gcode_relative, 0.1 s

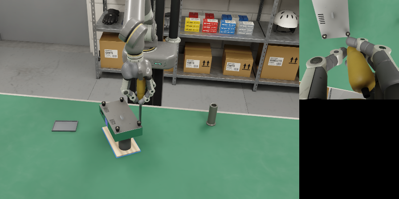R 653 55 298, -6 7 -100, -40 91 9, 21, tips 0 -15 176, 30 1 172, 0 29 179, -30 1 173. Base. Camera 1739 199 1031, -82 -8 -56, -11 99 3

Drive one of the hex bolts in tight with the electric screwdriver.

G91 G1 X-2.6 Y-0.9 Z-1.2 A0.0 B0.0 C0.0 S6.2
